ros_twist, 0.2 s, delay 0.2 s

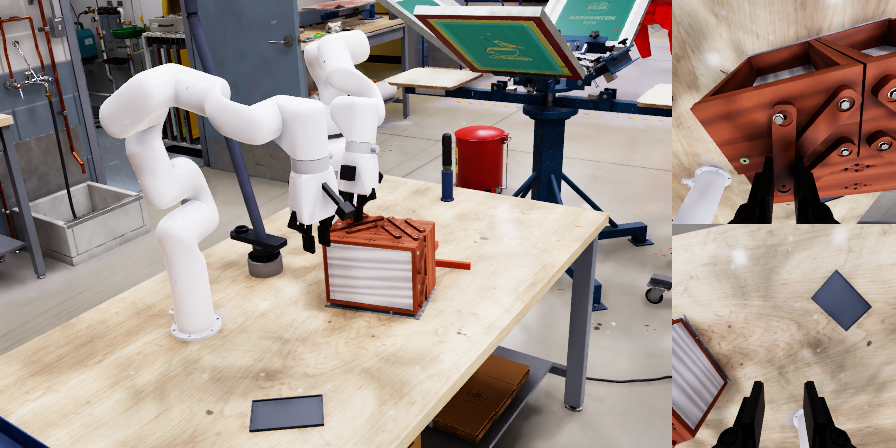R 450 -300 320, 0 0 -100, -18 -98 0, 34. L 307 29 234, 0 -26 -97, 100 1 0, 16. Camera 1299 -1315 907, -57 73 -39, 80 59 -7

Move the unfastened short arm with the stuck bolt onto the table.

right_twist: {linear: {x: 0.000, y: 0.000, z: 0.000}, angular: {x: 0.00, y: 0.00, z: 0.00}}
right_gripper: {position: 0.034}
left_twist: {linear: {x: 0.007, y: -0.002, z: 0.000}, angular: {x: 0.00, y: 0.00, z: 0.13}}
left_gripper: {position: 0.000}
